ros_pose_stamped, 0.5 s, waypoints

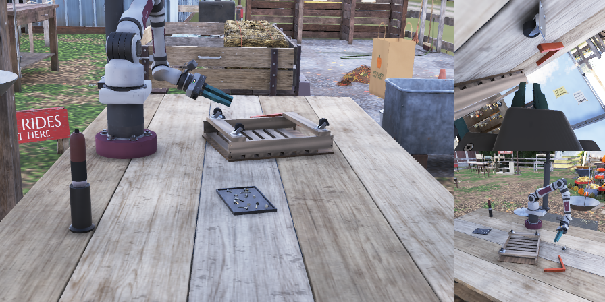R 288 318 84, 92 -9 -38, 31 77 56, 12. Camera 271 -1607 475, 1 96 -28, 100 0 2
pose: {position: {x: 0.2875, y: 0.3176, z: 0.0844}, orientation: {x: 0.303, y: 0.774, z: 0.150, w: 0.535}}
gripper: {position: 0.0124}

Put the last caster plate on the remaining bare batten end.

pose: {position: {x: 0.1965, y: 0.3605, z: 0.0609}, orientation: {x: 0.088, y: 0.840, z: 0.231, w: 0.483}}
